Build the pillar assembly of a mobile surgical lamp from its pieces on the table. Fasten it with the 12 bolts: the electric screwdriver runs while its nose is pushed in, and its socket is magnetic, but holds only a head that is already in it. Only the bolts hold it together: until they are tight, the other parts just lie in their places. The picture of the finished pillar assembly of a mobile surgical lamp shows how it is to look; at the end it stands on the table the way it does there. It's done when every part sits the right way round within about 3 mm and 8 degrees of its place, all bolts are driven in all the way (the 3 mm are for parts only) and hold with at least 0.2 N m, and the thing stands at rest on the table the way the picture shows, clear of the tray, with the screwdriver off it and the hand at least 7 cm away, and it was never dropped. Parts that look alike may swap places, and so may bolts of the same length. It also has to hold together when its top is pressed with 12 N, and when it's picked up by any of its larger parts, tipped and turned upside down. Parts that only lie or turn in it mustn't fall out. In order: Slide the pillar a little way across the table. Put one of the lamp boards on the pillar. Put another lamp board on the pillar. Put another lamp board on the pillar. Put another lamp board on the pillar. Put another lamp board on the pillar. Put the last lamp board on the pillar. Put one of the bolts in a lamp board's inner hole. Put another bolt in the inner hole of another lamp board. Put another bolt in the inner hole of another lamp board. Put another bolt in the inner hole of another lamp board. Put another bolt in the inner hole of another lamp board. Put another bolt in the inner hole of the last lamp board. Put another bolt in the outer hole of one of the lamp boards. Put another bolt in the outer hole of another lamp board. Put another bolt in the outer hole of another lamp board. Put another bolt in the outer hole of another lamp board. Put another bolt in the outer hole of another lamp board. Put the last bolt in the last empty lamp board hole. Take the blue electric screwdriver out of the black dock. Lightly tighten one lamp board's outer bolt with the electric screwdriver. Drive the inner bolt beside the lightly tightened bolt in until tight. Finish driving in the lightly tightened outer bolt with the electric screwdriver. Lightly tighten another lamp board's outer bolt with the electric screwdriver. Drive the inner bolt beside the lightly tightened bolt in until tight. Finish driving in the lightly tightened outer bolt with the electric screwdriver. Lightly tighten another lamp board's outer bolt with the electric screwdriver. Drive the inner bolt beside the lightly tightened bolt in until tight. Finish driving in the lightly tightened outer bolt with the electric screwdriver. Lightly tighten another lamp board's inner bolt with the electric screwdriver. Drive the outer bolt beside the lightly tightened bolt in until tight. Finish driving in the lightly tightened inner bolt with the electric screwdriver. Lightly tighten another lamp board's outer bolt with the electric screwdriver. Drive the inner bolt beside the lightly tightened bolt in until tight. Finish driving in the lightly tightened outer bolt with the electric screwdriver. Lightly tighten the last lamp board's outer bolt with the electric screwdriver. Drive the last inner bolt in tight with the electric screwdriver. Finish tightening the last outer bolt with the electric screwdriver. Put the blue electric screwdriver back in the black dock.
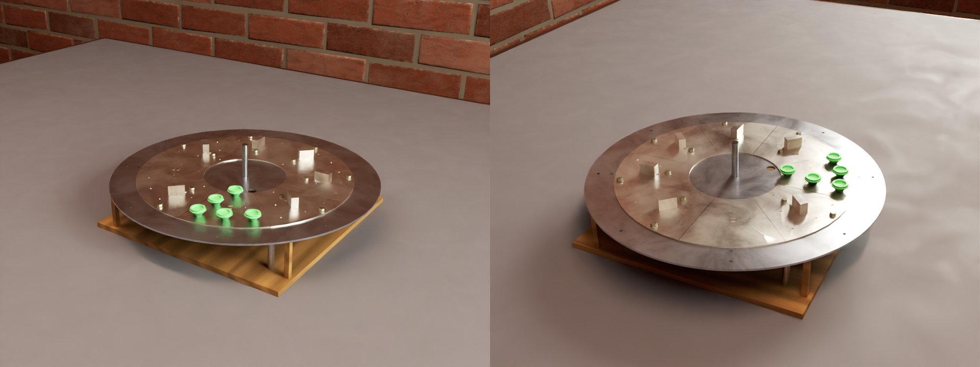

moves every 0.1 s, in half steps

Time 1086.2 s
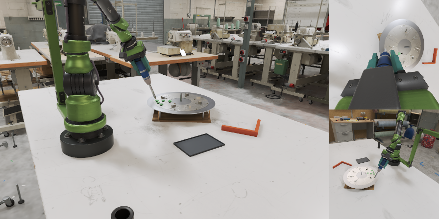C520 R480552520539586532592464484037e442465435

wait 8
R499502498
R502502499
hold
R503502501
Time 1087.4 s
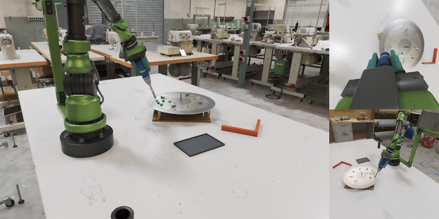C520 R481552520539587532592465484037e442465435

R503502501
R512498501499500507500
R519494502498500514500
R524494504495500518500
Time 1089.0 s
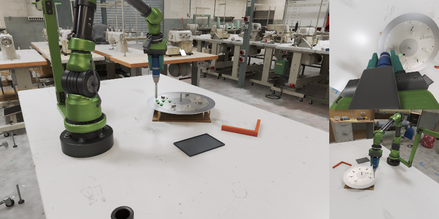C520 R494550522504597525599500485037e448468448

hold
hold
hold
hold
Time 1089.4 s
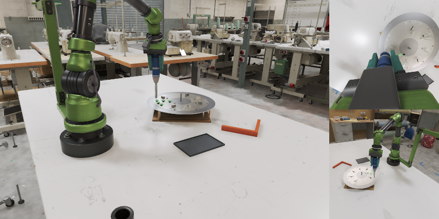C520 R494550522504597525599500485037e448468448

hold
hold
hold
hold
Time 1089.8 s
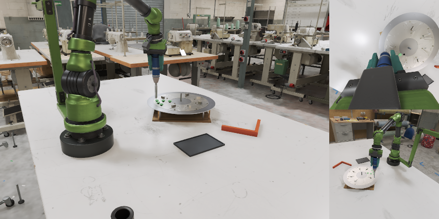C520 R494550522504597525599500485037e448468448

hold
hold
hold
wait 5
R498498501
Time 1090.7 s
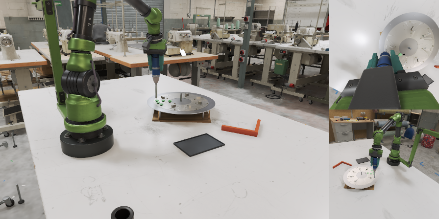C520 R493550522504597525599500485037e448468448

hold
R498500501
R500502500
R500504500
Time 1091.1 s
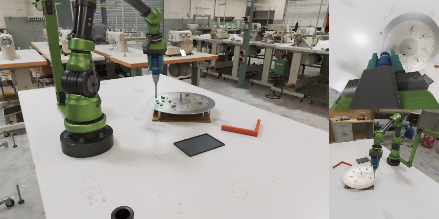C520 R493550523504597525599500485037e448468448

R500508500
R500510500
R499510498
hold
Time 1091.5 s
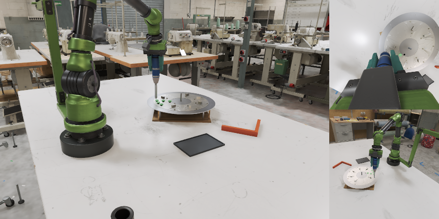C520 R493551523504597525599500485037e448468449

R499508498
hold
hold
hold
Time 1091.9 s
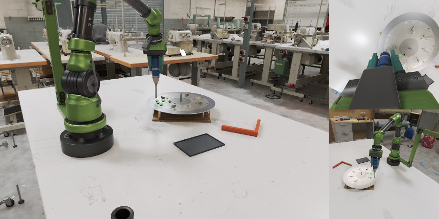C520 R493551522504597525599500485037e448468449

hold
hold
hold
hold
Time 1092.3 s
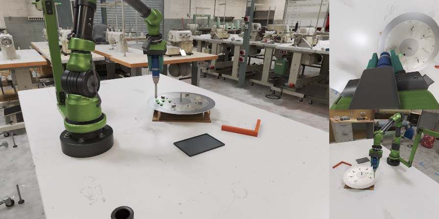C520 R493551522504597525599500485037e448468449

hold
hold
hold
R499504498
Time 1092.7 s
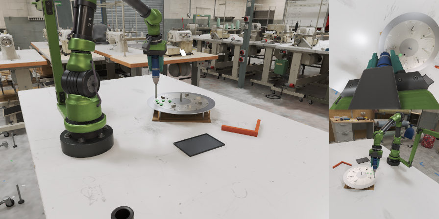C520 R493551522504597525599500485037e448468449

R499502498
R499502498
R500500500
hold
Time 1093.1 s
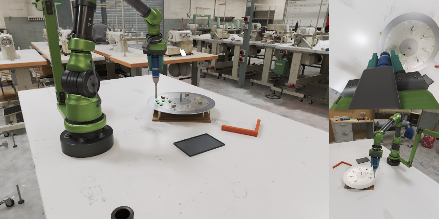C520 R493551522504597525599500485037e448468448

R499500498
hold
hold
hold
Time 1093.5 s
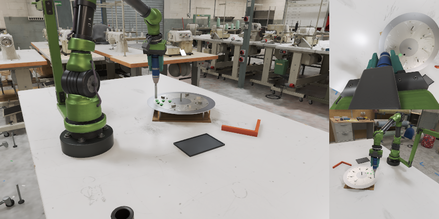C520 R493551522504597526599500485037e448468448

hold
hold
hold
hold
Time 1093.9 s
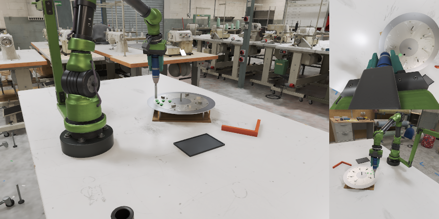C520 R493551522504597526599500485037e448468448

hold
hold
hold
hold
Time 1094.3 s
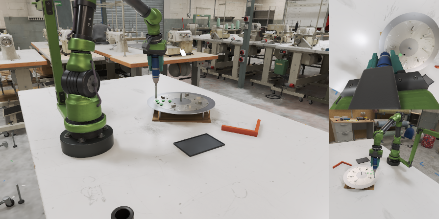C520 R493551522504597526599500485037e448467448

hold
hold
hold
hold
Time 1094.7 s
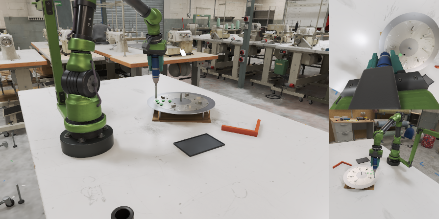C520 R493551522504597526599500485037e448467448

R500498500
R503498501
R503496501
R501494502
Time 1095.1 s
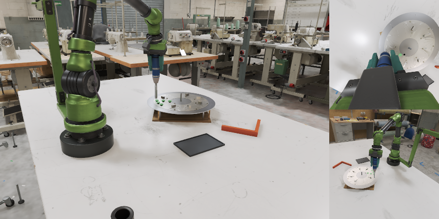C520 R494551522504597525599500485037e448468449

R500492500
hold
hold
R501496502
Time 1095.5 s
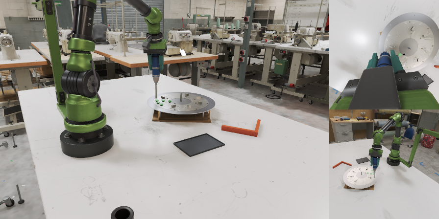C520 R494550522504597525599500485037e448468448

hold
R502498499
hold
R498498501
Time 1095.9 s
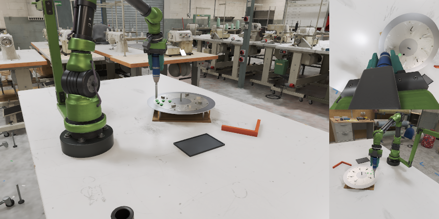C520 R494550523504597525599500485037e448468449

R498496501
hold
R501496497
hold
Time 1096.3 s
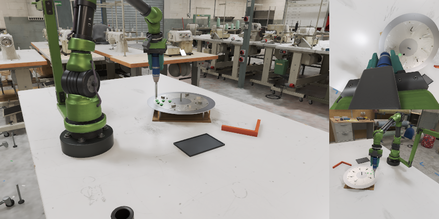C520 R494549523504597525599500485037e448468448

R500496500
hold
hold
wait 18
R500496500
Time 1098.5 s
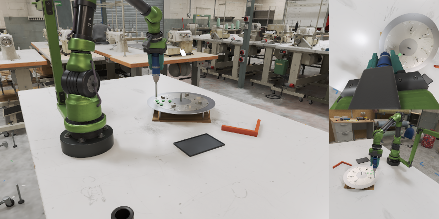C520 R494549523504597525599500485037e448468448

R499492498
R507486496
R519484497
R533488495
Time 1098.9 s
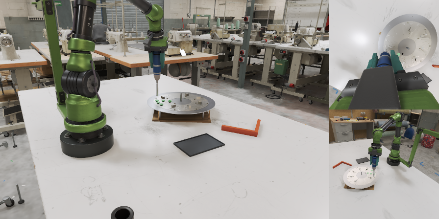C520 R495547522504597525599500485037e449467448

R548494494
R555498493
R554498491
R541500493
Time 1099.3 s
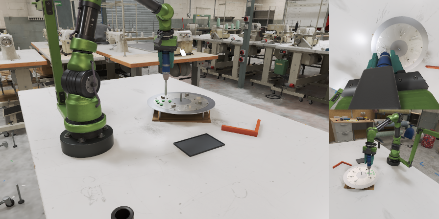C520 R506546521504597525599500485037e452469452

R523502498
R509502500
R504500498
hold
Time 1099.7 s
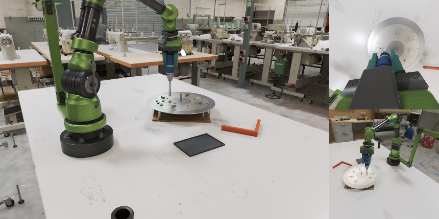C520 R510547520504597525599500485037e454470453

hold
R500498500
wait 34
R504498503498500505500
R510500506496498511500
R514502511494498519500
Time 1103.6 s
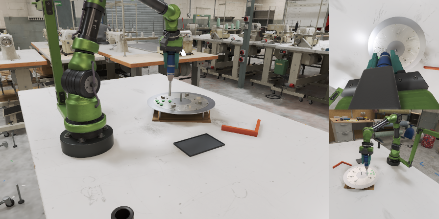C520 R511547521500597524599504485037e456471455

R520506517489500528500
R522510518488500530500
R520512514491500527500
R513512509495500518500
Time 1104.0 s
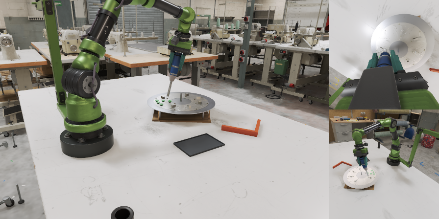C520 R515549524480597516596523485037e468479466

R506508504498502510500
R501504502
R501500502500500500500
R500500500
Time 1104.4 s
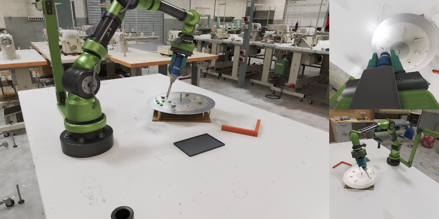C520 R516551525476596516595527484037e470481468

hold
hold
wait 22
R501498502
hold
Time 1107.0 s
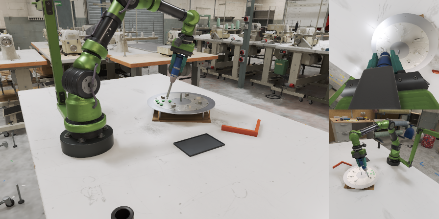C520 R516551525476596515595527484037e470481468

hold
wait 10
R500500500
R500504500
R500508500
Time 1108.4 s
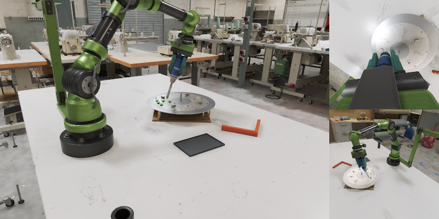C520 R516552525476596515595526484037e470482468

R500506500
hold
R500504500
hold
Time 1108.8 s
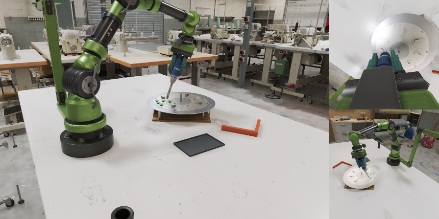C520 R516552525476596515595527484037e470482468

hold
hold
hold
hold
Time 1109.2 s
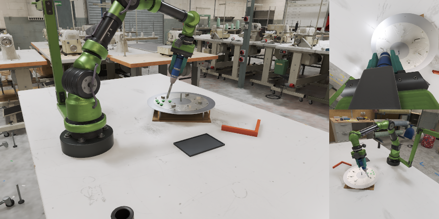C520 R516552525476596515595527484037e471482468

hold
hold
hold
hold
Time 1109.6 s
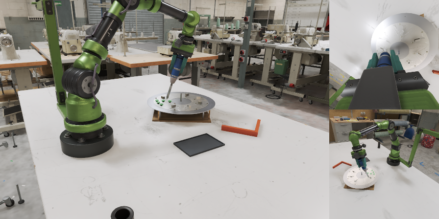C520 R516552525475596515595527484037e471482468

hold
hold
hold
R498502501
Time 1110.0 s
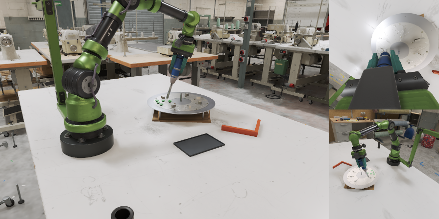C520 R516552525475596515595527484037e471482468

R498500501
hold
R498500501
R497500499
